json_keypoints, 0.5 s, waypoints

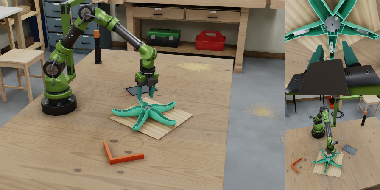R 423 44 94, -11 11 -99, -76 -65 1, 50. Camera 788 -1380 809, -23 87 -44, 97 25 -1
{"arm": {"points": [436.6, 30.7, 212.7, 450.0, 66.7, 93.7, 396.4, 21.4, 94.7]}}

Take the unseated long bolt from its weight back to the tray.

{"arm": {"points": [443.7, 46.4, 209.6, 430.4, 92.2, 94.0, 395.5, 31.3, 95.2]}}
